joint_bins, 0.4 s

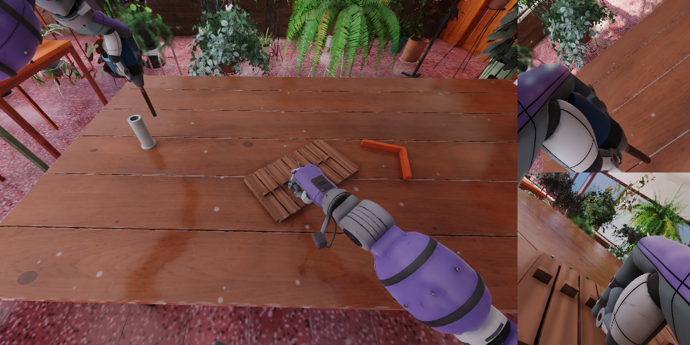R joints 58 33 -55 108 18 -27 24, 521 32 27, 39 38 -84, 59 59 55, 0, tips 21 44 81, 18 47 124, 6 44 74, -10 40 66. L joints 95 68 -39 84 64 -81 19, 577 470 254, 0 1 -100, -98 -20 0, 27, tips 16 -27 124, 22 -71 125, 5 -68 124, -12 -68 122. Torso joints 366. Base. Head 17 50. Camera 179 23 481, 61 19 -77, 29 -96 0

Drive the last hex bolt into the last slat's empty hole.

128 128 128 128 128 128 128 0 128 128 128 128 128 128 128 128 128 128 128 128 122 111 124 159 116 121 156 35 128 128 128 128 128 128 128 127 129 128 128 128 128 128 128 128 128 128
